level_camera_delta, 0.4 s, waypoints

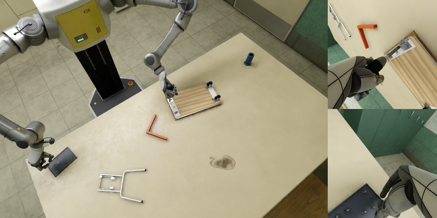R -678 1080 261, 9 100 0, -43 4 -90, 0, tips 18 40 122, 19 62 124, 7 47 80, -11 43 71. L 44 989 658, 93 33 -17, 32 -49 81, 0, tips 25 -81 121, 25 -83 100, 6 -54 88, -12 -41 79. Base. Camera 1894, -4 88 47, 100 5 0

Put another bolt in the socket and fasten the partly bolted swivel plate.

R500500500t500500500i499500500m500500500r500500500 L499501499500500501500t504486489i500505499m500500496r500499495 B500500500
